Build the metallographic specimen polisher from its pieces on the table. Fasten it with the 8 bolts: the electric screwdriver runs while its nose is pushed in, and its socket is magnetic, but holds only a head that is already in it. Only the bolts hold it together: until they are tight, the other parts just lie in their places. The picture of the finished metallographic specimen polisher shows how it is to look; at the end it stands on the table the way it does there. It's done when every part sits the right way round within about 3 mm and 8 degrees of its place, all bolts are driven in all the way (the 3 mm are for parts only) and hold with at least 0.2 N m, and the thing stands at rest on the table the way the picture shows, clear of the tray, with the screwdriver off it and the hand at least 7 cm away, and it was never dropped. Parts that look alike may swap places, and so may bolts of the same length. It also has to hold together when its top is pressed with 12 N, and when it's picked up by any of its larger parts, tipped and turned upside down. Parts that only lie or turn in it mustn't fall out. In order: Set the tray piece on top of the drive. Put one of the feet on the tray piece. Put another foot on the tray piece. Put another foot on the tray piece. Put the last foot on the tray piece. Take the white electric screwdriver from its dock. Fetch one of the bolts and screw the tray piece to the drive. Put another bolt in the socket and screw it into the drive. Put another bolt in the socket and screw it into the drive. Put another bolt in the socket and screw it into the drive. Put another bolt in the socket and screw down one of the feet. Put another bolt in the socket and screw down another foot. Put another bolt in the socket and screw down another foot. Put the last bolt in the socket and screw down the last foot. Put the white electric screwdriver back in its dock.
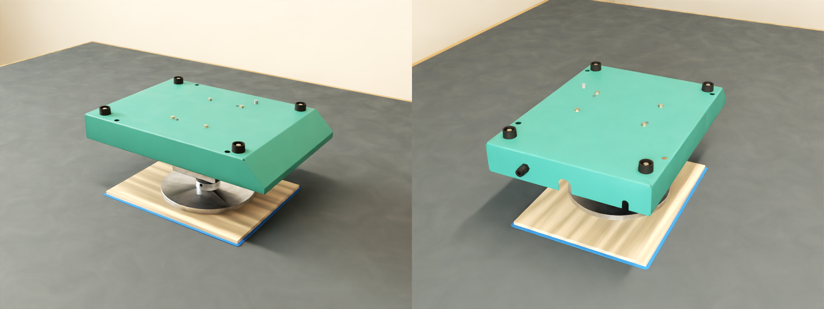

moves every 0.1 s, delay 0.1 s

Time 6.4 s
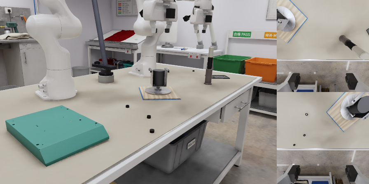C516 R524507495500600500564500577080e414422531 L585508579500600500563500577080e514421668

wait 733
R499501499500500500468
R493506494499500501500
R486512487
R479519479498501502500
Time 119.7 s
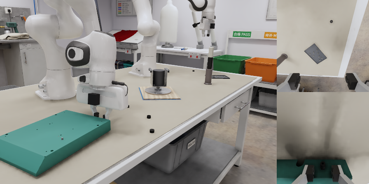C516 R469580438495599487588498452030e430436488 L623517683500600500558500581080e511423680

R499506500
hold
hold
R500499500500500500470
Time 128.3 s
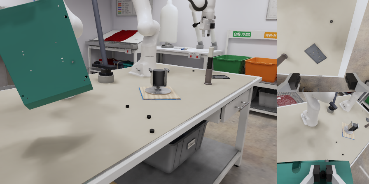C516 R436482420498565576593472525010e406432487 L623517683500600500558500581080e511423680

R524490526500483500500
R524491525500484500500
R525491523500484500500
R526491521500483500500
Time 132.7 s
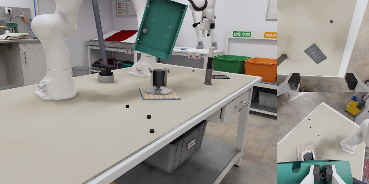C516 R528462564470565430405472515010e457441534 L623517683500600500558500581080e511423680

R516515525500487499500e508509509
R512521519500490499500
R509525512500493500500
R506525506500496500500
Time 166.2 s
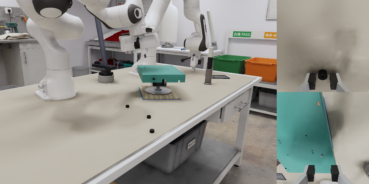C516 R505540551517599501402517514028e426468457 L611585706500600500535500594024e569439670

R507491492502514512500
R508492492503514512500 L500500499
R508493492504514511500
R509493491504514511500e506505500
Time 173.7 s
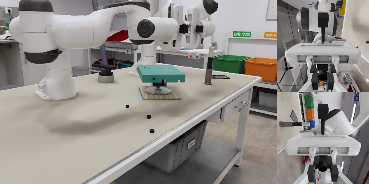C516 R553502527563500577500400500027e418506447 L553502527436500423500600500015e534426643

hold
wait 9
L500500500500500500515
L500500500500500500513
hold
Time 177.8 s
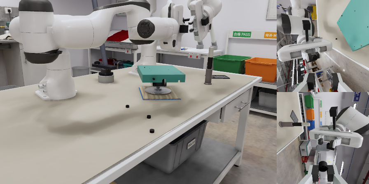C516 R553502527563500577500400500014e418506447 L564501543440545434531589533028e526422658

R488500488499500501500 L515498521514503487500
R483504492496499503500 L516498522513502487500
R482509505491498507500 L516497522513502487500
R482515516487497510500 L515496521513503487500
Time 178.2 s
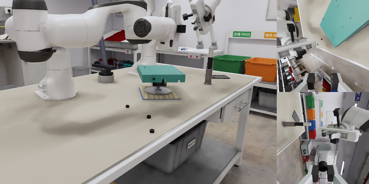C516 R549503524563503577502400502014e412504446 L571500553449567447547574548028e522421663

R482517519486497511500 L515497521513503487500
R482518521485497511500 L516497522513502486500
R482517522485497511500 L515497522513502486500
R481517522484496512500 L515496522513502486500
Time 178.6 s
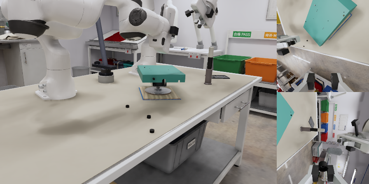C516 R541510531558527577516404522014e410481449 L577498562462584462561554559028e519421666

R481517521484496512500 L514496521513503486500
R481517521484497511500 L515496522513503486500
R482517521485497510500 L515497522513503486500
R482517520485497510500 L515497521513502487500
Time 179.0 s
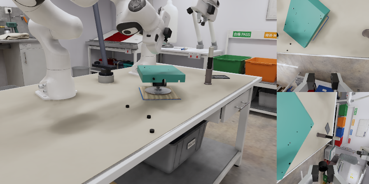C516 R534516539549550571528413541014e412458460 L583496570477595477570532564028e515421669

R482517520484496510500 L515496519512502488500
R481517520484496510500 L511497514509502490500
R482516521484497510500 L507499509506501493500
R482516521484497510500 L503500505504501496500
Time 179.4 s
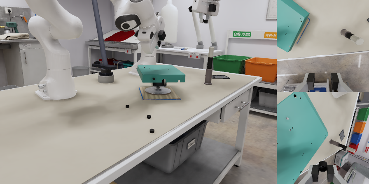C516 R525525549536573558538432563014e414440476 L590495579496600496576506565028e513422669

R481516521484496510500 L501499503
R481516520484496509500 L500499501501500499500
R482516519484497509500 L501500501
R482516520484497509500
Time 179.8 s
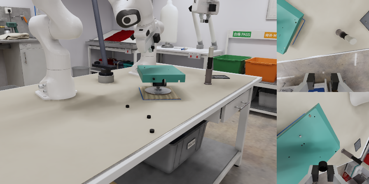C516 R517531557522589540543455578014e417429496 L590494580499600499576501565028e512422670

R481515520484497509500
R481514521484496508500
R482514520484496508500
R484515518486497507500
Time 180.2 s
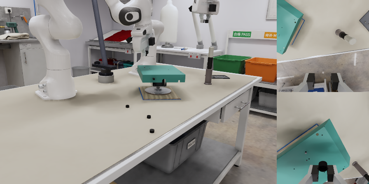C516 R510538566509598518544480588014e419424513 L591495581500600499576501565028e512422670

R487515514488498506500
R492515509493499504500
R496513504497499502500
R499510500
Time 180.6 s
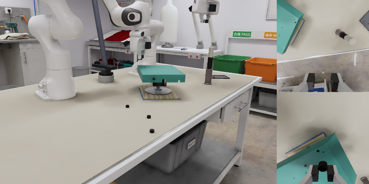C516 R504545572500600500542500591014e421423527 L591495580500600499576501565028e512422670

R500507499
R501504499
R501503500
hold
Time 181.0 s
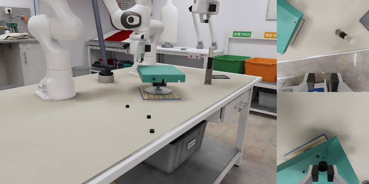C516 R504548572499600500541501591014e422423531 L591495581500600499576501565028e512422670

hold
hold
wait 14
R500501500500500500509
R501505500
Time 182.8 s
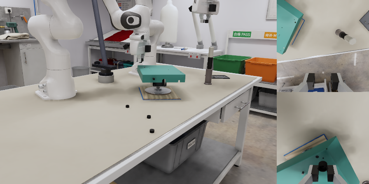C516 R504548572499600500541500591014e422424532 L591495580500600499576501565028e512422670

R502509500500500500509
R502510500500500500509
R501507499
R500504499500500499509
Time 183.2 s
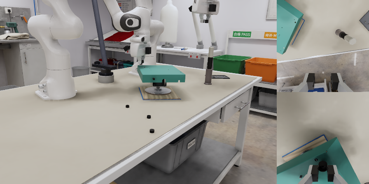C516 R504551572499600500541500591015e423424538 L591495580500600499576501565028e512422670

R500503499
R500502500
hold
hold
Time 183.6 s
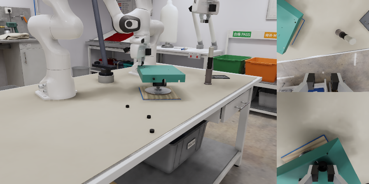C516 R504553571500600500541500591015e423425540 L591495581500600499576501565028e512422670

R500501500500500500514
R500500500500500500509
R500500500
hold
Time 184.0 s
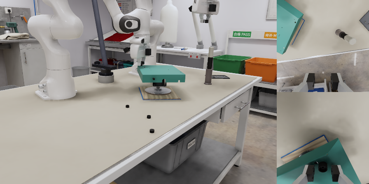C516 R504553571500600500541500591029e423425540 L591495580500600499576501565028e512422670

hold
R500497500
R500493500
R500487500
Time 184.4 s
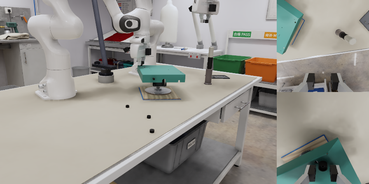C516 R504552571500600500541500591024e423425539 L591495580500600499576501565028e512422670

R500482499500500501504
R500478496
R501479487500500500500e493499464
R502488469
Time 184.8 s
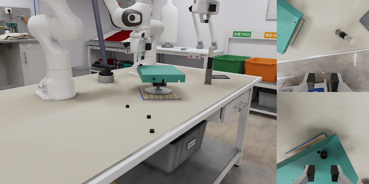C516 R505544570500600500541500591028e422423527 L591495580500600499576501565028e512422670

R502497453
R502502445
R502503444
R503504444e490502482
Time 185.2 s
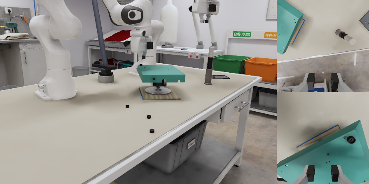C516 R506543551500600500541500591028e418424513 L591495581500600499576501565028e512422670

R503506444
R503507445
R503508444
R504508445
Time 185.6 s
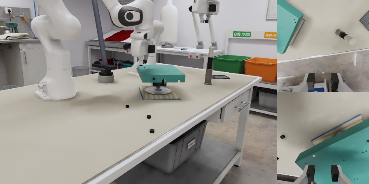C516 R507545528500600501541500591028e415425506 L591495580500600499576501565028e512422670

R504509446
R503510447
R503511446e512500506
R505511445
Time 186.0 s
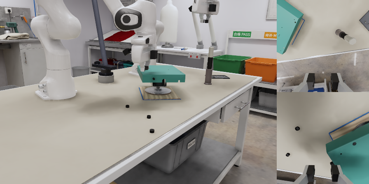C516 R508549505499600501541499591028e416426504 L591495580500600499576501565028e512422670

R505511445e511508483
R505512445
R504514446
R503515446
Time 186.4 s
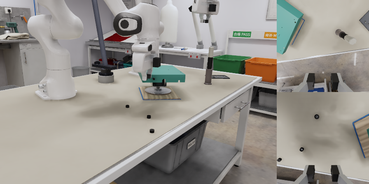C516 R510554482500600501541499591028e420429497 L591495580500600499576501565028e512422670

R503516446
R504517447
R504518448
R503518448e502525469
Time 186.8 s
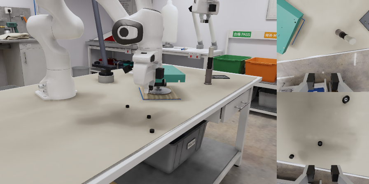C516 R511561459499600501541499591028e422437482 L591495580500600499576501565028e512422670

R504518448
R503519448
R504519452
R503520461
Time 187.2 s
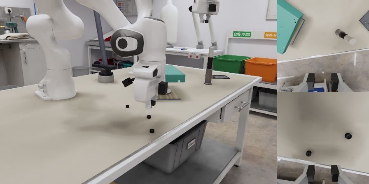C516 R513569437499600501541499591028e423448470 L591495581500600499576501565028e512422670

R503519474
R503516487
R503512496
R502508500
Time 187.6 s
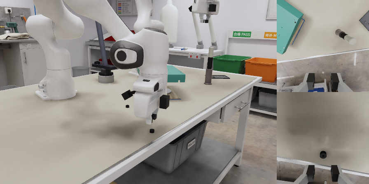C516 R513577427500600501541499591028e425457463 L591495580500600499576501565028e512422670

R501505501
R501502499
R501501500
hold
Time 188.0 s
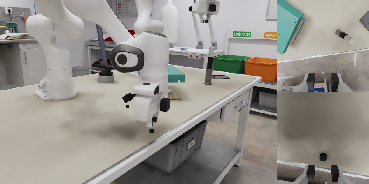C516 R514579427500600500541500591028e426458463 L591495580500600499576501565028e512422670

R500500500
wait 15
R500500500500500500496
R500505500 L497501497499500502500
R500512501e501508495 L494501493496500504500
R500515501 L491502488493499508500
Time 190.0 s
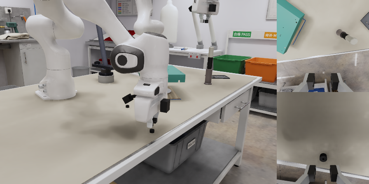C516 R514580427500600500541500591024e426459463 L590495580498600498576503565028e513422670

R500514500 L488503484490498511500
R500508500 L487504482489498513500
R500504501500500500476 L486504480488498513500
L486504479488498514500
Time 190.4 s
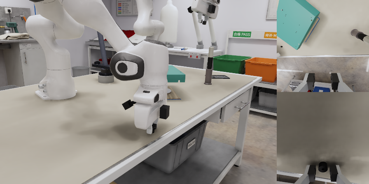C516 R513585428500600500541500591024e427462461 L586496574485598486573521565028e515421669

L486504480488498514500
L486504480488498514500
L486504480487498513500
L486504480487498513500
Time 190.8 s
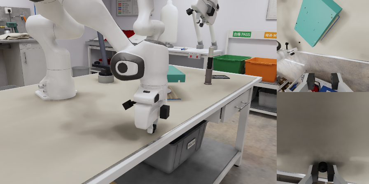C516 R514585428500600500541500591015e427462461 L579497564465588467564548560028e518421667

L485503480487498513500
L486503480487497513500
L486504480487497513500
L485504479487498513500
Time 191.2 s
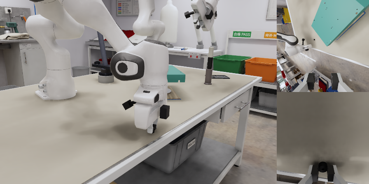C516 R514585428500600500541500591015e427462461 L573499556452572450551569551028e521421665

L485503479487498513500
R500493501 L486503479487498513500
R501482502501500500500 L487503480486498513500
R505472511505501497500 L486503480486498513500
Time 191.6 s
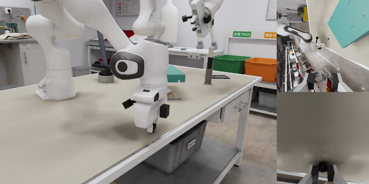C516 R514583428500600500541500591015e427462461 L567500547442552437535586537028e525422660

R510468524511502495500 L485503480486498513500
R512469534515503493500e479491500 L486503480486498512500
R514469538517503492500 L486504481487498512500
R513470540518503491500 L486503481487498512500
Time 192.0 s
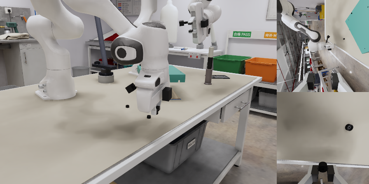C516 R517570439508598515544483588015e421456463 L561501538436527428518596520028e529423654

R515468541518503491500 L486503481487498512500
R514468540518503491500e477504494 L487502481488498510500
R514467539518503491500 L487502482491498508500
R514467538518503490500 L489501485495499505500
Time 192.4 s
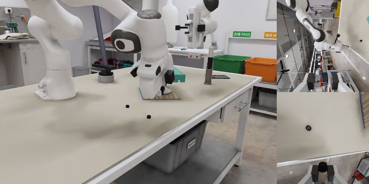C516 R523557455521590538544457579015e412455462 L556502530436504423503600503028e533425646

R514467539518503490500 L490501489
R514468539518503490500 L493500492
R515468539517503489500 L495499495
R516468540517503489500e484524486 L498500498
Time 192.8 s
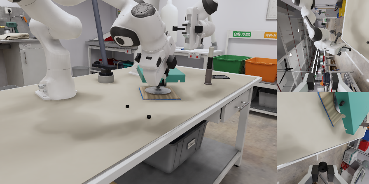C516 R528545469533577555540436565015e404458459 L552503526436500423500600500028e534426642

R516468540517503489500 L498500499
R516468541517503489500
R515467541517503488500
R515467540517503488500 L500500500
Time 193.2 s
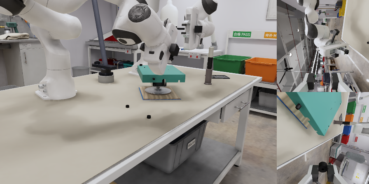C516 R535530488547553570530415544015e399467454 L551503525436500423500600500028e533426642

R515467539516503488500
R516467540516503488500
R515466540516504488500
R514467538516503488500
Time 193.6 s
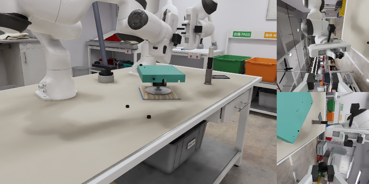C516 R541516505557528577516404522015e399481449 L551503525436500423500600500028e533426642

R513469535515503488500
R510477527512503491500
R506485518507502494500
R503492509504501497500
